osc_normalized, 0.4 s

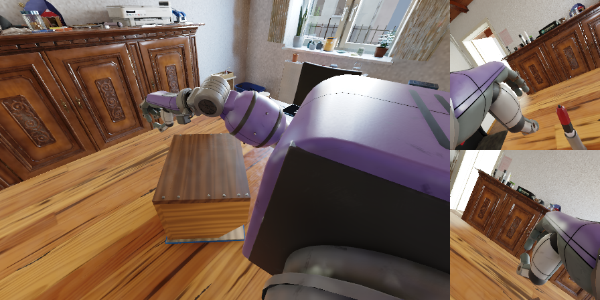R 539 -350 302, 52 13 -85, 85 0 52, 1, tips 18 35 107, 18 59 108, 6 43 74, -10 40 66. L 541 352 302, 51 -14 -85, -86 1 -52, 56, tips 15 -11 124, 24 -82 125, 7 -83 125, -10 -40 66. Base. Head -59 39. Camera 130 -74 566, 40 -67 -62, -86 -51 0

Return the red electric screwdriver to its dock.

[0.000, 0.000, 0.000, 0.000, 0.000, 0.000, 0.97, 0.000, 0.000, 0.000, 0.000, 0.000, 0.000, 0.000, 0.000, 0.000, 0.000, 0.000, 0.000, -0.010, -0.002, 0.005, 0.001, -0.011, 0.018, -0.18, 0.000, 0.000, 0.000, 0.000, 0.000, 0.000, 0.000, 0.000, 0.000, 0.000, 0.000, 0.000, 0.000, 0.000, 0.000, 0.000, 0.000]
